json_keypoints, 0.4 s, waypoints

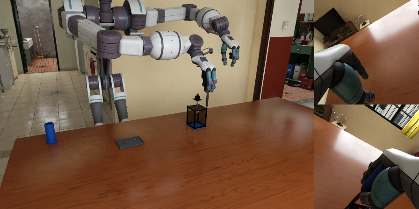R 668 373 212, 15 1 -99, 98 -16 15, 17, tips 21 38 153, 33 75 154, 9 74 155. L 477 648 294, 0 0 -100, -98 -18 0, 19, tips 21 -31 153, 23 -85 155, 8 -54 93. Base. Camera 1620 -302 522, -87 36 -33, 39 92 0
{"right": {"points": [649.9, 372.1, 331.1, 649.8, 376.2, 209.8, 685.6, 370.2, 215.1], "thumb": [20.8, 37.7, 152.7], "index": [33.3, 75.4, 154.0], "middle": [8.6, 74.0, 154.6]}, "left": {"points": [476.1, 647.7, 414.3, 457.6, 644.4, 294.2, 495.5, 651.5, 294.4], "thumb": [21.4, -30.7, 153.1], "index": [22.7, -85.0, 155.1], "middle": [8.3, -54.4, 92.8]}, "base": [0.0, 0.0, 0.000]}

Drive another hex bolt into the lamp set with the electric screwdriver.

{"right": {"points": [649.8, 370.9, 327.7, 657.1, 373.9, 207.4, 678.4, 370.4, 210.6], "thumb": [24.4, 58.3, 145.8], "index": [30.8, 60.2, 148.1], "middle": [8.7, 68.0, 152.3]}, "left": {"points": [475.6, 647.7, 414.3, 457.3, 644.4, 294.2, 494.9, 651.4, 294.4], "thumb": [21.5, -30.4, 153.2], "index": [22.7, -84.8, 155.0], "middle": [8.0, -54.5, 92.2]}, "base": [0.0, 0.1, 0.000]}
